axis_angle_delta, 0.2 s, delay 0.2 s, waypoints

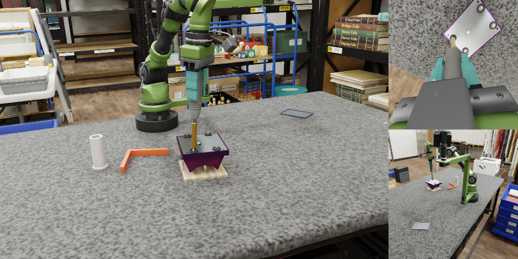R 502 -2 245, -7 -8 -99, -71 71 -1, 31. Camera 1345 -289 467, -89 29 -34, 33 94 -4

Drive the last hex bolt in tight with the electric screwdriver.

position: -0.8 -1.0 0.0; rotation: 0.82 -0.57 0.00 4.2; gripper: 0.0
